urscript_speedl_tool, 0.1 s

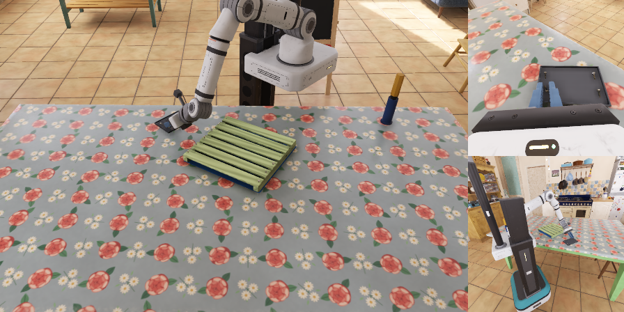R -263 884 1271, -63 62 47, 60 0 80, 12. Base. Camera 1672, 0 64 77, 100 0 0

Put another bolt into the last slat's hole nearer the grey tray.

speedl(in_tool([0.000, 0.004, 0.000, 0.33, -0.01, -0.25]), a=5)
rq_move(227)
set_base([0.000, 0.000, 0.00])
